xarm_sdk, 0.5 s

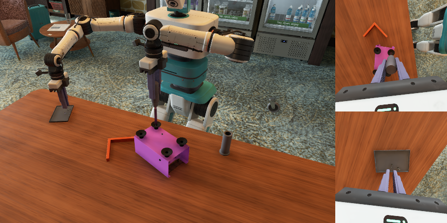R 487 -433 61, 0 1 -100, -88 -47 0, 13. L 418 109 286, 0 0 -100, -100 -9 0, 32. Base. Camera 1131 640 837, -68 -44 -59, -55 83 0
right.set_servo_cartesian([487.2, -433.4, 60.7, -179.9, 0.4, -61.7])
right.set_gripper_position(88)
left.set_servo_cartesian([418.0, 109.3, 285.6, 180.0, 0.1, -85.1])
left.set_gripper_position(212)
base.move(0.0, 0.0, 0.0)

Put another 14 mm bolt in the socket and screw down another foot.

right.set_servo_cartesian([487.1, -433.5, 60.8, -179.9, 0.4, -61.7])
left.set_servo_cartesian([417.3, 109.6, 281.2, 180.1, 0.1, -85.1])
left.set_gripper_position(146)
base.move(-0.1, 0.0, 0.0)
